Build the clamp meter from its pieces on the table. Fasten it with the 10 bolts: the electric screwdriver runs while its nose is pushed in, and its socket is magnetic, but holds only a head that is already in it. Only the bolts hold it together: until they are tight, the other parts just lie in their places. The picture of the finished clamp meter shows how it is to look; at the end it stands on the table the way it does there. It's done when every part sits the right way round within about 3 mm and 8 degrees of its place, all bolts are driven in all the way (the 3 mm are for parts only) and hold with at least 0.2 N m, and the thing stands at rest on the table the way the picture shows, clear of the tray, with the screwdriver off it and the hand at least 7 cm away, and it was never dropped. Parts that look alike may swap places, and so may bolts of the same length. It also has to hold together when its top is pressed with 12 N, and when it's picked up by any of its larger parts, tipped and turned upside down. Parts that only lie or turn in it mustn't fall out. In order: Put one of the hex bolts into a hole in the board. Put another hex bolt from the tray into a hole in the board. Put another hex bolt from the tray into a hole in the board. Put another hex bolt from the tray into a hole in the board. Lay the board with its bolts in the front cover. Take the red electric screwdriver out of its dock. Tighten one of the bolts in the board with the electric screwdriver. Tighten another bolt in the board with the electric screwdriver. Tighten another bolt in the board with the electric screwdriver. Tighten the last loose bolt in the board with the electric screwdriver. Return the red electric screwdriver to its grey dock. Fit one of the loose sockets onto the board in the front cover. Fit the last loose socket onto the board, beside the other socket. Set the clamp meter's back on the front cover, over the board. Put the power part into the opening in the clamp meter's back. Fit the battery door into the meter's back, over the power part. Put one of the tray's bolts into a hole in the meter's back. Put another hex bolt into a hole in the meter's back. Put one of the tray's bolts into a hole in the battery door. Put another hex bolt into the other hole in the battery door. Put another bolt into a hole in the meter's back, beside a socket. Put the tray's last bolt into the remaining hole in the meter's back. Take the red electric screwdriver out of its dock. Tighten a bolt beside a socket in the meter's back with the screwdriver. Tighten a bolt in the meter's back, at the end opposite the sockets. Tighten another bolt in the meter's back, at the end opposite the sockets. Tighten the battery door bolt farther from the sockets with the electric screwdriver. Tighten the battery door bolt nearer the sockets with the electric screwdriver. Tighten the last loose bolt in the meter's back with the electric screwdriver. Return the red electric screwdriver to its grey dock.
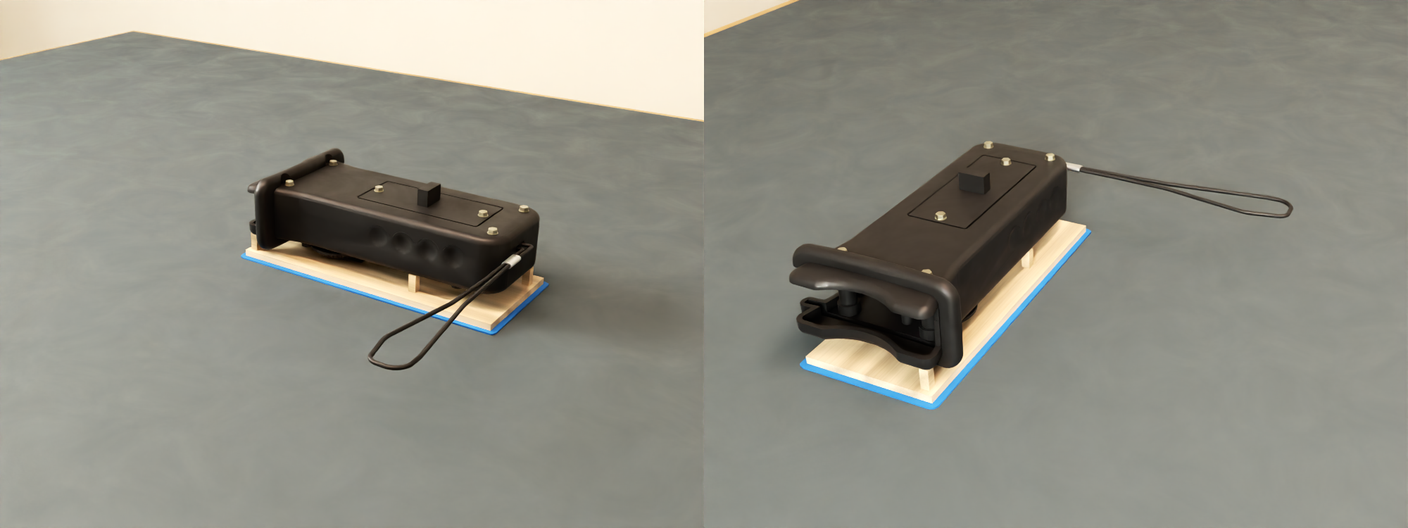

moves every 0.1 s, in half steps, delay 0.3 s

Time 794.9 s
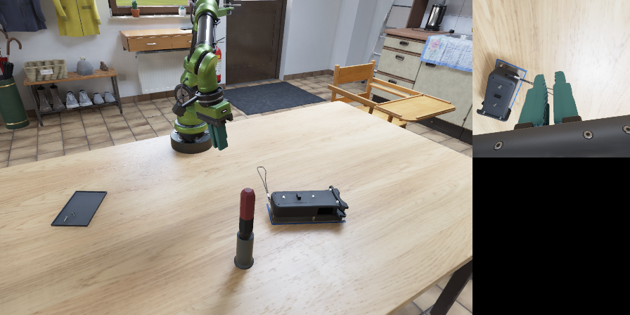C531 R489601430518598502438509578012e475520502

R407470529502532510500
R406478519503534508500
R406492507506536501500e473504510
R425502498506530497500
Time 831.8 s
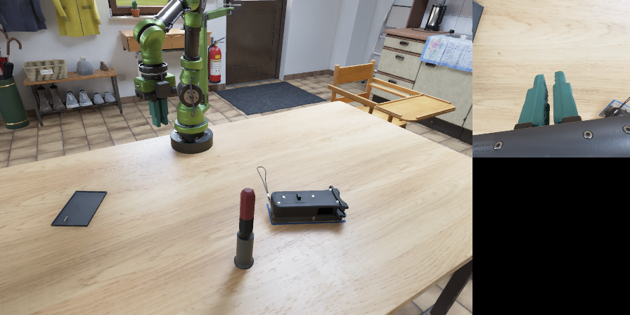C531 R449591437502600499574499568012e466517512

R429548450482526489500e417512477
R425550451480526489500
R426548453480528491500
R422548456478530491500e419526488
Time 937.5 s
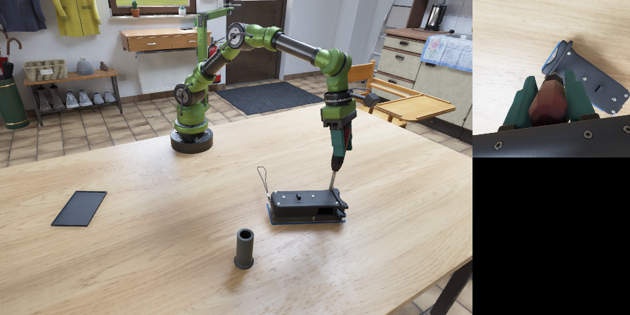C531 R574600421522596481435500424034e505540486

hold
R500510500
hold
R500512500
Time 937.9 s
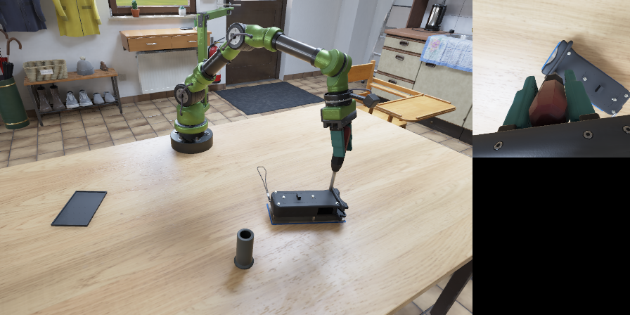C531 R574600421522596481435500424034e505540486

hold
hold
hold
R500512500
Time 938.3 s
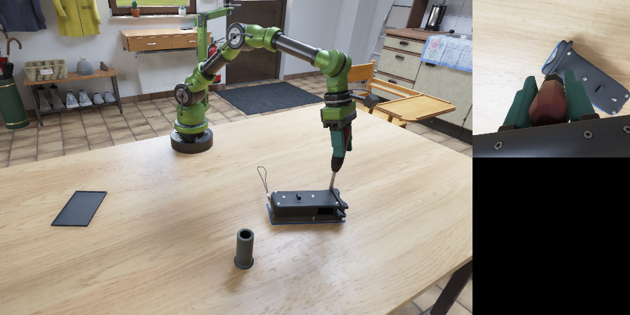C531 R574600421522596481435500424034e505540486

hold
hold
hold
hold
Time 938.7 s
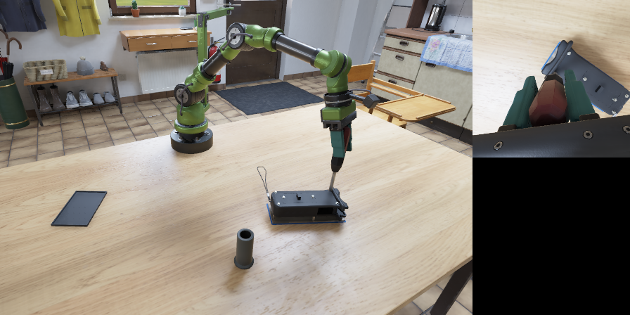C531 R574601421522596481434500424034e505540486

hold
hold
hold
hold
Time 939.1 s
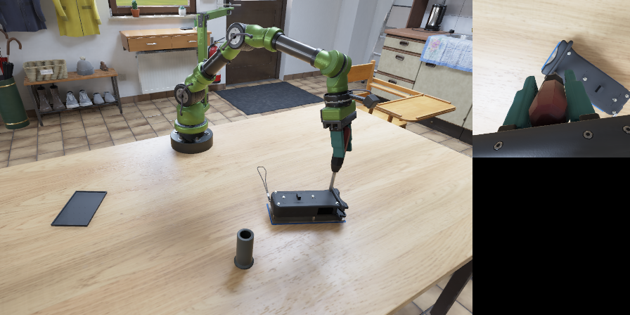C531 R574601421522596481434500424034e505540486

hold
hold
hold
hold
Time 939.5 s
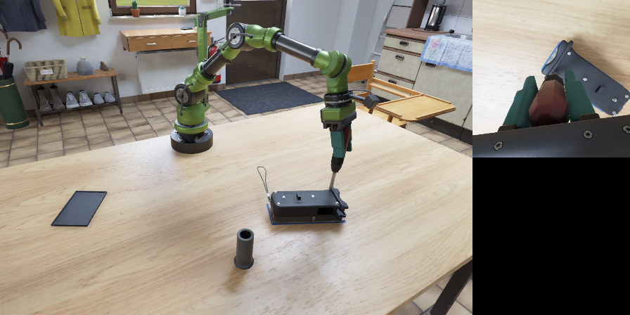C531 R574601421523596481435500424034e505540486

hold
hold
hold
hold
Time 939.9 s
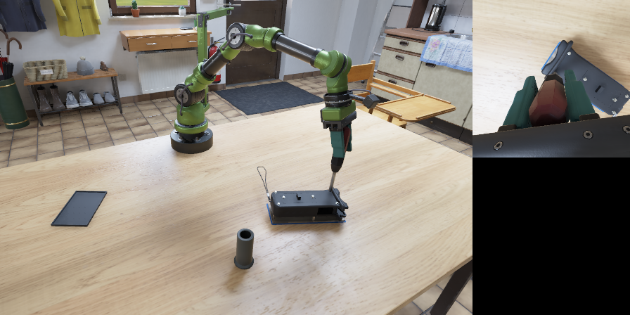C531 R574601421522596481435500424034e505540486

hold
hold
hold
hold
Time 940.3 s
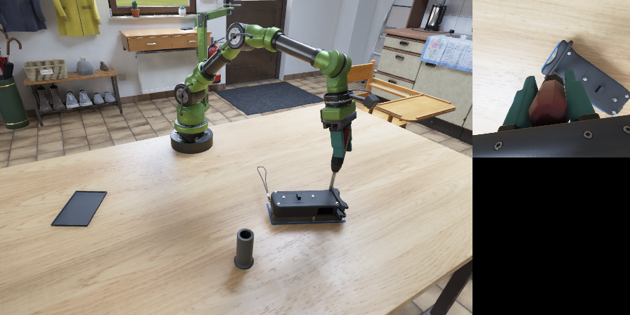C531 R574601421522596481435500424034e505540486

hold
R500508500
R500502500
R500494500
R500496500500494500500
R500492500500490500500
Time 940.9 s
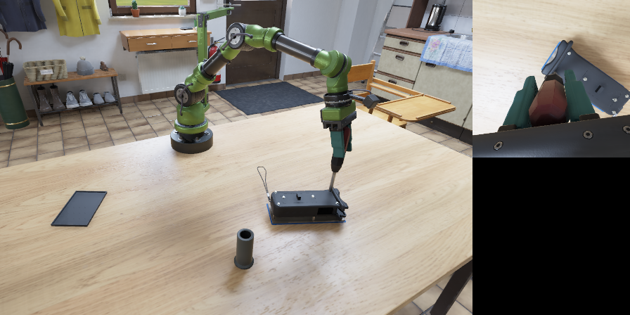C531 R574601421522595481435500424034e505540486

R500464500
R500438500
R491456495
R478490491
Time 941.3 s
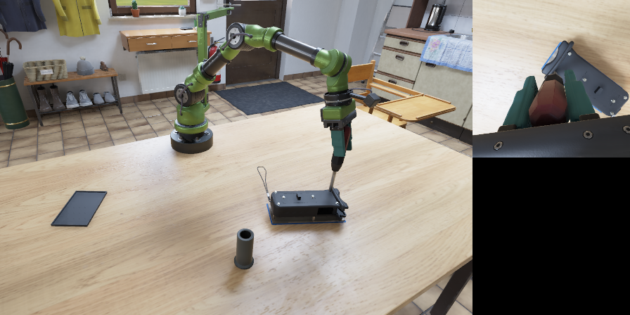C531 R574600421523596482438500422034e505540486

R463508486500502500500
R455512483500504500500
R452514481500506500500
R455514483
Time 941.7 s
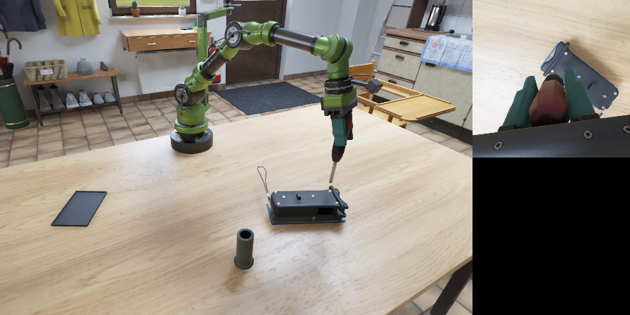C531 R571592420523596482438500422034e503538486

R463512486500504500500
R472508488
R485502494
hold
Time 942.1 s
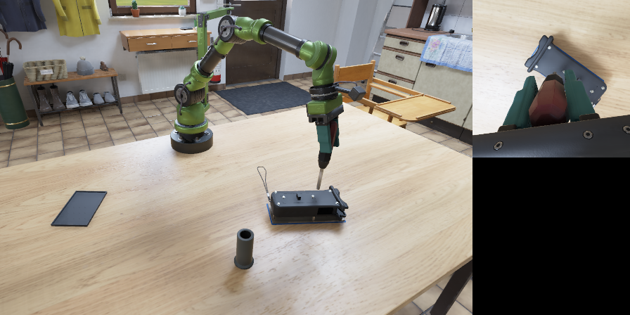C531 R562595416523595481435500424034e498534486

hold
R500498500
hold
hold
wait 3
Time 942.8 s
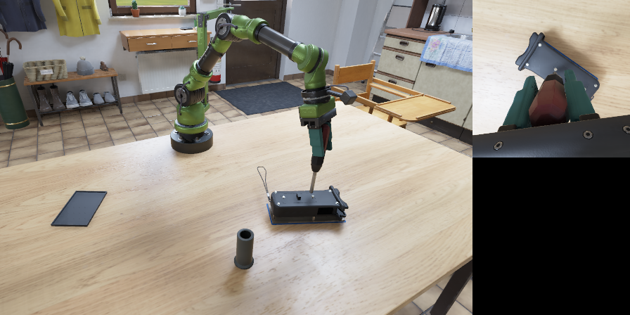C531 R558596415523595480434500424034e496533486

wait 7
R503500493
R508500487
R506498489
R501498496
R500500498
R498502500
hold
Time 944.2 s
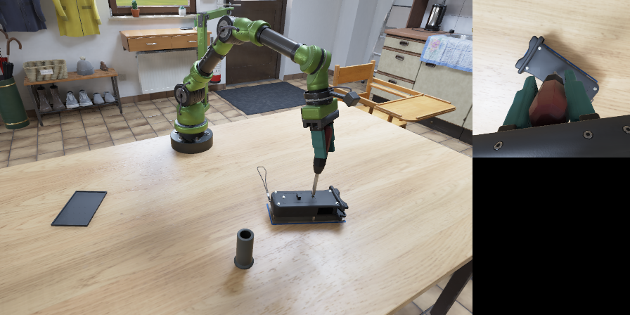C531 R559597413522596481434500424034e498535484

hold
hold
hold
hold
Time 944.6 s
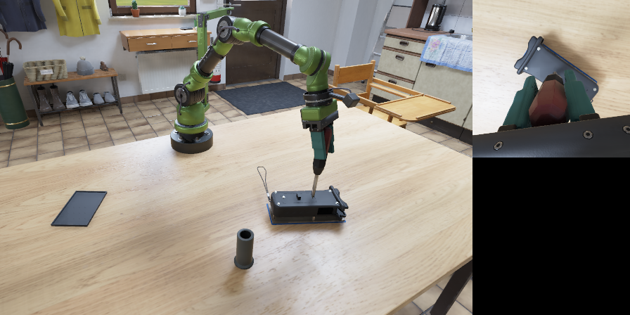C531 R559597413523595480434500424034e498535484

hold
hold
hold
hold
hold
hold
hold
hold
R500498502
R501496504
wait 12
R500500500
R500502500
hold
R500500500
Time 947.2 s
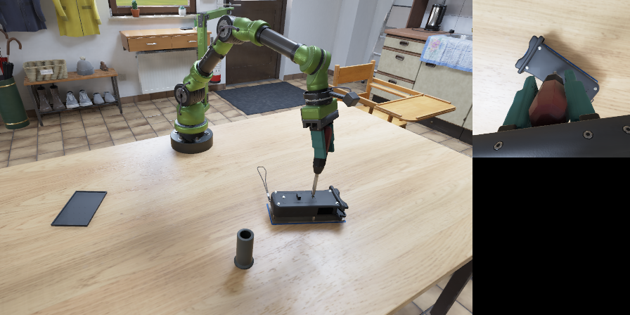C531 R559597413523595480434500424034e497535485

R500500500
hold
hold
R500500502
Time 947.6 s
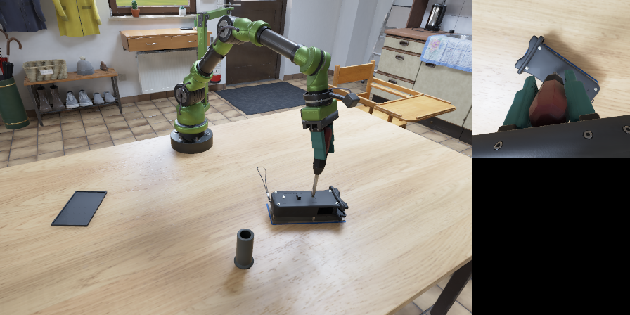C531 R559598413523595480434500424034e498535485

hold
hold
R500498502
R500500502
hold
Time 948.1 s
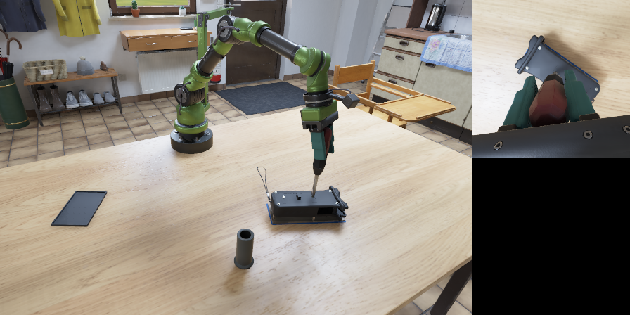C531 R559598413523595480434500424034e498535485

hold
R500502500
R500504498
R498506498
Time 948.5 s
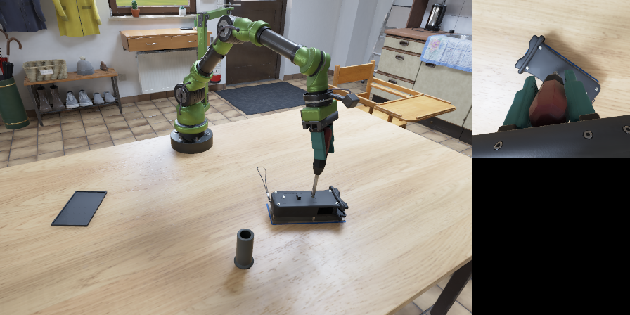C531 R559598414523595480434500424034e498535485

R498508500
R500508502
R500506500502500500500
R498506500
